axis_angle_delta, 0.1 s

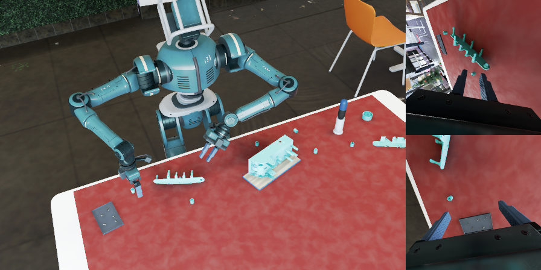R 411 -411 142, 0 0 -100, 99 17 0, 110. L 362 -69 119, 22 -71 -66, 25 70 -67, 29. Base. Camera 1618 -460 1454, -71 22 -67, 36 93 -7

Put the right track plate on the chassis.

right rotation: -0.34 -0.29 0.89 0.1
left position: -0.2 -2.8 -3.6; rotation: -0.85 -0.52 0.00 3.6; gripper: 2.6
